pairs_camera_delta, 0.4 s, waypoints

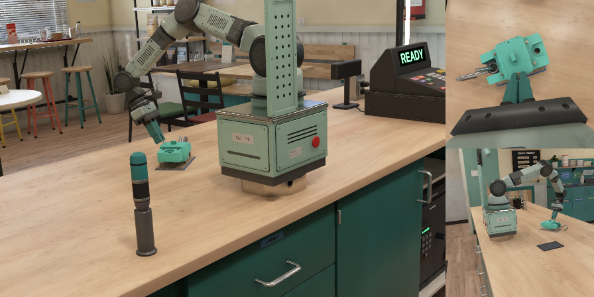R -216 -32 1976, 48 87 5, -36 25 -90, 6. Camera 552, -5 -97 -26

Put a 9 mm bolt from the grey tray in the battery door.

position x=+1 y=+4 z=+2 grip=-6
